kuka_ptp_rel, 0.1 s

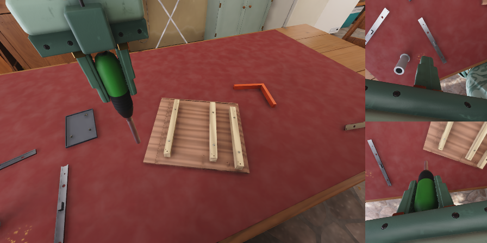R joints 139 2 -88 87 -96 115 31, 424 63 1050, -1 0 -100, 30 -95 0, 30. L joints 154 68 -108 125 -106 127 -18, 400 301 1014, 0 0 -100, -50 -87 0, 0. Torso joints 177. Base. Head -8 50. Camera 219 -10 1203, 64 -9 -77, -13 -99 0

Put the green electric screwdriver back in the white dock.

R: GRIP(20.3)
